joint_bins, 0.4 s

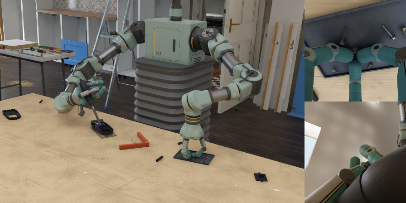R joints 53 29 -75 57 -24 104 -62, 516 -72 226, -16 86 49, -99 -16 -5, 24, tips 0 27 135, 10 10 154, -16 9 156. L joints 53 58 -68 94 -139 98 124, 468 386 5, 0 0 -100, -50 86 0, 8, tips 0 12 132, 10 -6 133, -11 -6 133. Torso joints 354. Base. Camera 1780 1125 689, -78 -56 -29, -59 81 3

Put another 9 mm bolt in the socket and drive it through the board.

128 128 128 127 128 128 128 50 128 128 128 130 129 130 128 128 128 127 127 128 126 128 127 127 14 128 128 128 128 128 128 128 128 128 128 128 128 128
